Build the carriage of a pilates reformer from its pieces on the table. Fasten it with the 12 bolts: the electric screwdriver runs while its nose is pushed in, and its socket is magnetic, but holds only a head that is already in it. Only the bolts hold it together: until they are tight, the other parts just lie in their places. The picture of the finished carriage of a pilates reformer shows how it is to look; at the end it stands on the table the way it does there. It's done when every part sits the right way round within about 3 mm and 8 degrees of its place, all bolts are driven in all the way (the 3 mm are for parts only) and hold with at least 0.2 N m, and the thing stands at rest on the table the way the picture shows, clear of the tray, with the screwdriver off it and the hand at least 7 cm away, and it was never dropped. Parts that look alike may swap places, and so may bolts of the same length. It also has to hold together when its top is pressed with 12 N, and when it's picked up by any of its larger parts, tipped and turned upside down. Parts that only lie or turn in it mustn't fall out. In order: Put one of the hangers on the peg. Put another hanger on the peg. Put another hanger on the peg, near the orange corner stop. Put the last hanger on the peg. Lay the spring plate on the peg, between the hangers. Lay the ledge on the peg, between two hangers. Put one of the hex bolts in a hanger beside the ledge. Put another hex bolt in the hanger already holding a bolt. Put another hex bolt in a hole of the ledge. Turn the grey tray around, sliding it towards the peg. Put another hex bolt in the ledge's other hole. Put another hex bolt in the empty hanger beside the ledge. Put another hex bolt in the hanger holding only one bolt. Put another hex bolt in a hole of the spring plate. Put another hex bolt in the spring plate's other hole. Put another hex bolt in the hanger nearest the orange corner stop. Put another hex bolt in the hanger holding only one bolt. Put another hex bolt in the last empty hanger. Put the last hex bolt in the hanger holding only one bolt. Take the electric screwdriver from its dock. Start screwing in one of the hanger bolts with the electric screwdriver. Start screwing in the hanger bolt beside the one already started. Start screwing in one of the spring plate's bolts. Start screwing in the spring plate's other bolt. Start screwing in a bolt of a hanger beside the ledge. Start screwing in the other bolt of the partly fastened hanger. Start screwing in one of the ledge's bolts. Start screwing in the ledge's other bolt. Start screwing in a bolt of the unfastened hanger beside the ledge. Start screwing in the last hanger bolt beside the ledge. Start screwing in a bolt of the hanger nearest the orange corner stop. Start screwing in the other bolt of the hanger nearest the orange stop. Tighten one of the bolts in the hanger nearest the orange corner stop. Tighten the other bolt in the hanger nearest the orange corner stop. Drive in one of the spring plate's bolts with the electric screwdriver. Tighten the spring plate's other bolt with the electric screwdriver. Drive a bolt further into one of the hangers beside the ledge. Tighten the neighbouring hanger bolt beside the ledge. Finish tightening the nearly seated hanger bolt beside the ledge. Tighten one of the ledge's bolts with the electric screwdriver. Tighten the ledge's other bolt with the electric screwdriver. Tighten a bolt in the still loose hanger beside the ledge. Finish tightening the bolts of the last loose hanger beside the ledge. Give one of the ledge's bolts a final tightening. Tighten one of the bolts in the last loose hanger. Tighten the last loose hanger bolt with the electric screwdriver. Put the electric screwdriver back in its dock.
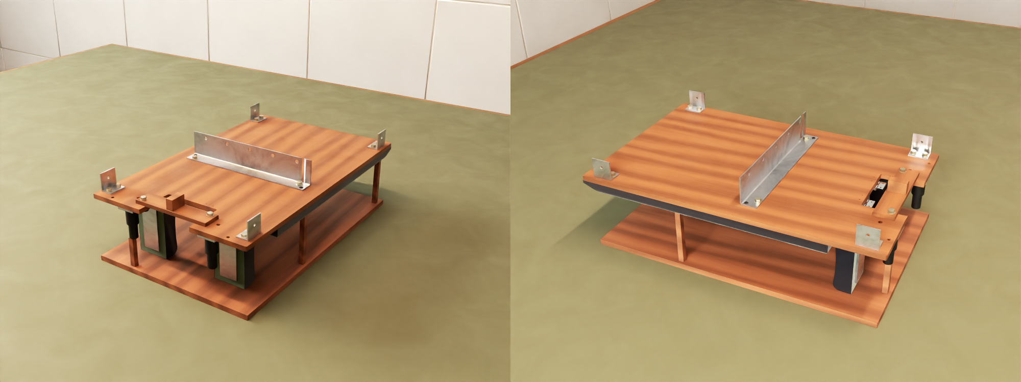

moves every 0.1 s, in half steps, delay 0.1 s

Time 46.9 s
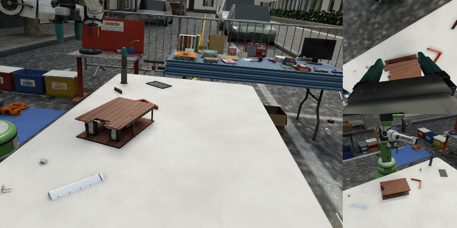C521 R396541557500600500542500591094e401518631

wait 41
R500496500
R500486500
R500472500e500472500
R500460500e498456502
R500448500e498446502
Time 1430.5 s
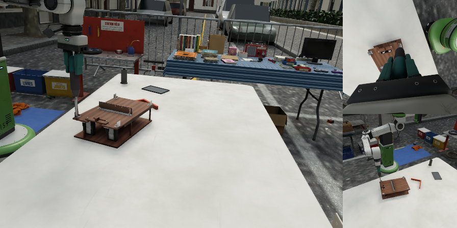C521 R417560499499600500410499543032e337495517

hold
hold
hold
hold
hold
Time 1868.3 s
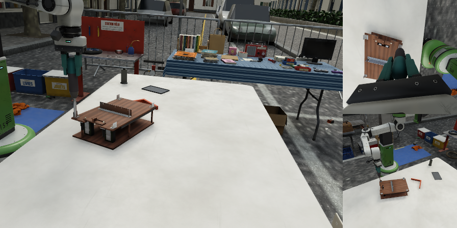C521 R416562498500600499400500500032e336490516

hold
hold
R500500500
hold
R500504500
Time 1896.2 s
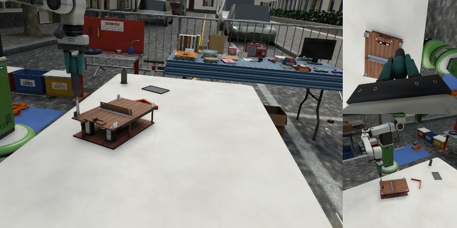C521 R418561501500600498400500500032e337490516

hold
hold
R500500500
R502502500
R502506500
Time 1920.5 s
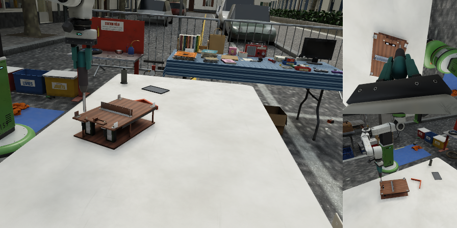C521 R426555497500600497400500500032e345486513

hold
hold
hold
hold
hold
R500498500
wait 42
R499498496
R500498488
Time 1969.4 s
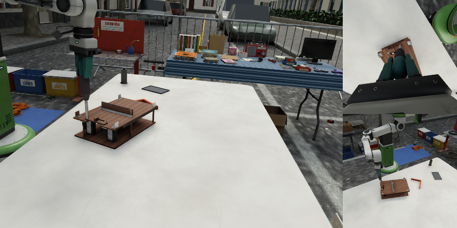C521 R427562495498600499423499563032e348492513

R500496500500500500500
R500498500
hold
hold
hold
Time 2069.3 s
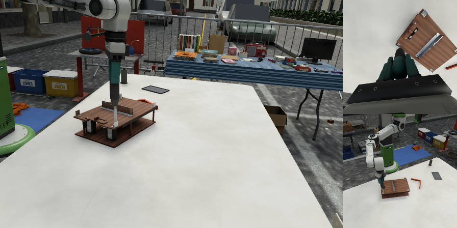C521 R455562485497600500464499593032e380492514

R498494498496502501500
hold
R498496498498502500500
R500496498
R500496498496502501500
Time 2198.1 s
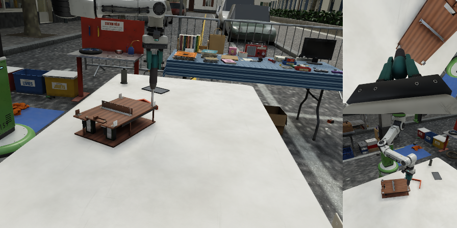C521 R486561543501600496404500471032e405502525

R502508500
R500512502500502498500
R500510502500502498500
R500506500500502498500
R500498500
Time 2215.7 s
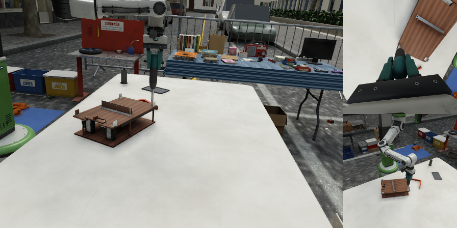C521 R486561543501600496401500486032e405503525

hold
hold
hold
hold
hold
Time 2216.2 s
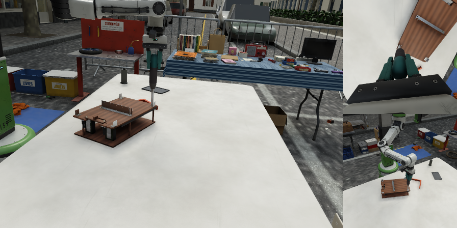C521 R486561543501600496401500486032e405503525

hold
R498502500
R498492500
R498484500
R500486500
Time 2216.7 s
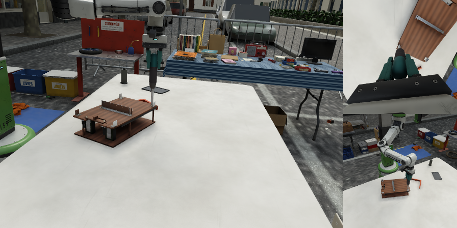C521 R486560543501600496401500486032e405503525

hold
R500496502
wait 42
R500494500
R498488500
R498480502
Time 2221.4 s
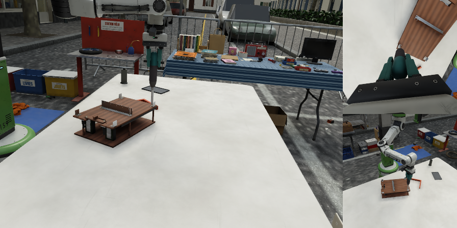C521 R486559543501600496401500486032e405502525

R498476502
R499480504
R501486506
R504490513
R507494517
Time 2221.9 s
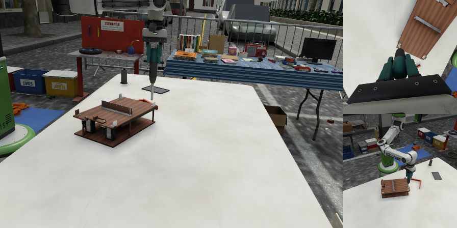C521 R485555544501600496401500486032e405500524

R509498518
R509498516
R506498511
hold
hold
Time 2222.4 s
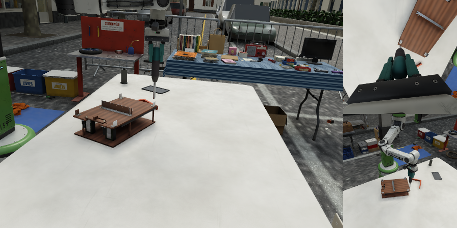C521 R488554548501600496401500486032e408500526

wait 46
R498498498
R496498487
R495500483
R496508487
R498516498
R502520500
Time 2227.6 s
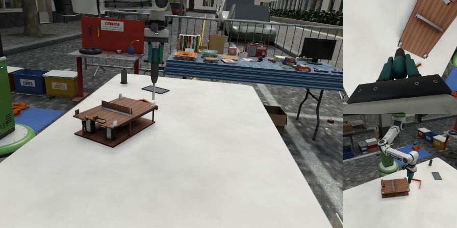C521 R487556545501600496401500486032e407500525

R502516500
R500510500
R500504500
R500502500
R500502500
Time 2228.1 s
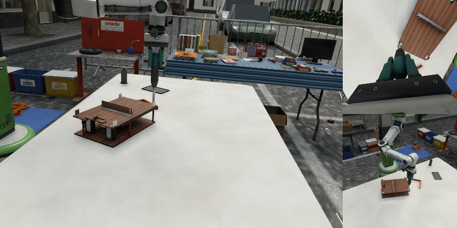C521 R487560545501600496401500486032e407502526

hold
hold
hold
hold
hold
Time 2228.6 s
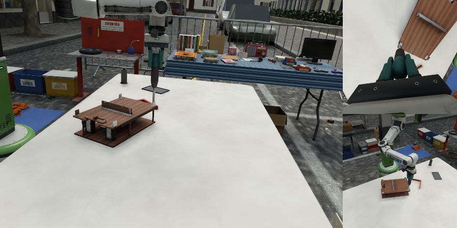C521 R487560545501600496401500486032e407502526

hold
hold
hold
hold
hold
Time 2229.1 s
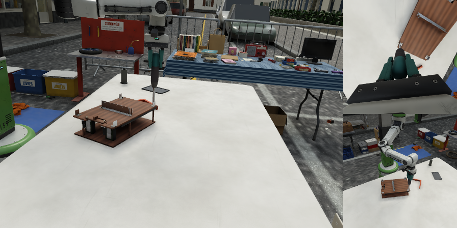C521 R487560545501600496401500486032e407502526

R500500500500506500500
R498500500500538500500
R498500502500574500500
R498500502500590500500
R497500504500578500500
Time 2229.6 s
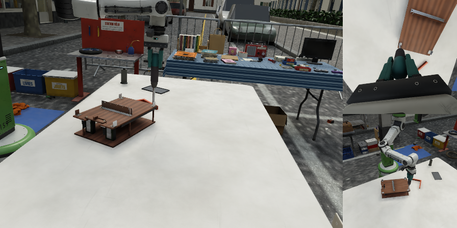C521 R487560545499600496401500515032e407503527

R498498502500514500500e501508504
R498496500500446502500
R500496498500414502500
R500496498500408502500
R500496498500408502500
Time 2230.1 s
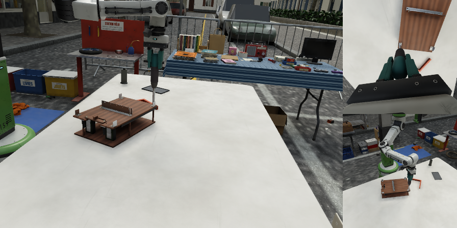C521 R487561546500600495401500510032e407504527

R502496498500406502500
R504496501500406502500
R504496503498420502500
R500496502498484500500
R498498500500554500500
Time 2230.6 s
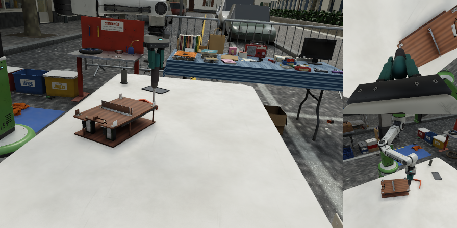C521 R488561546503600497422500438032e407500525

R496496499500588500500e503518507
R496496501498586502500
R498496500500554500500
hold
hold
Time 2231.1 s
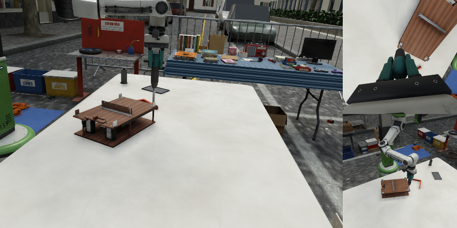C521 R487561546501600495401500485032e407503526

hold
hold
hold
hold
hold
R500498502
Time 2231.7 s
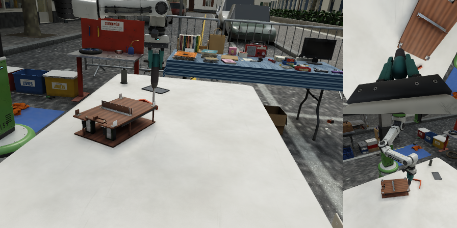C521 R487561545501600496401500486032e407503526

hold
hold
hold
hold
hold
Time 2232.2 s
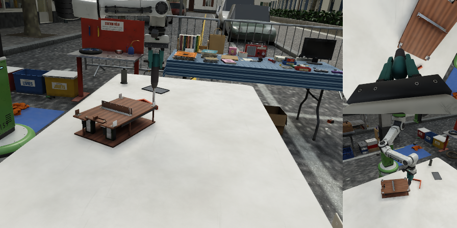C521 R487561546501600495401500486032e407503526

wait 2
R498500500
hold
R498504498
R500508498
R500510500
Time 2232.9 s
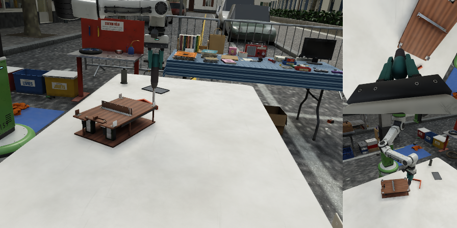C521 R487561545501600496401500485032e407503526

R500508500
hold
hold
R500502502
R500496502
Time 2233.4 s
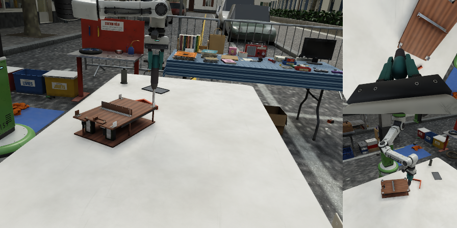C521 R487562545501600496401500486032e407504526

R500492502
hold
R500498500
R500504500
R500510500
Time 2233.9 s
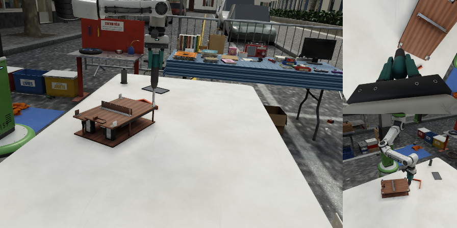C521 R487561545501600496401500486032e407503526

hold
hold
hold
R500504500
R500498500
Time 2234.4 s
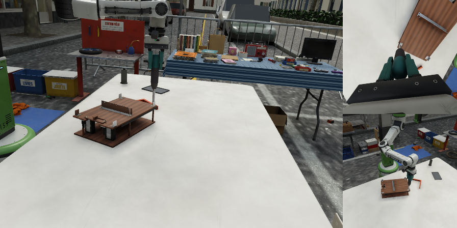C521 R487561545500600496401500486032e407503527

R498496500
R498498500
R500502500500502500500
R500508500
R500512502
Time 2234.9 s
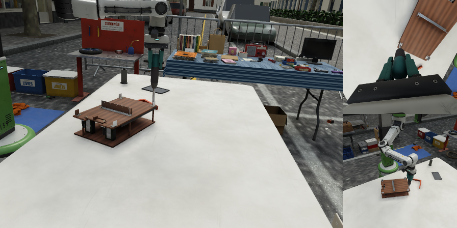C521 R487561545500600496401500486032e407503526

hold
hold
hold
R498504500
R498498500
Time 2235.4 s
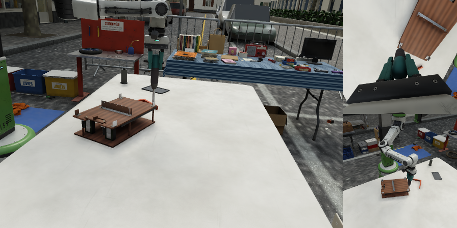C521 R487562546500600495401500486032e407503527

R498494500
hold
hold
hold
hold
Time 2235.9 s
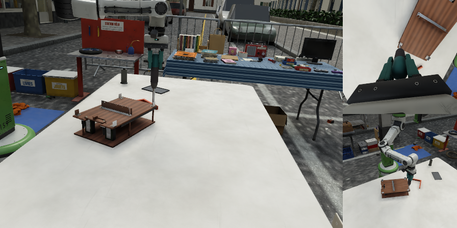C521 R487561545501600496401500486032e407503526

R500500500
hold
hold
hold
hold
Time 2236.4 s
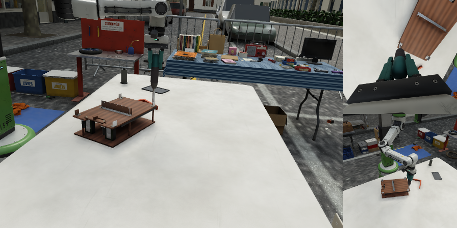C521 R487561545501600496401500486032e407503526

hold
hold
hold
R500500502
R500506502
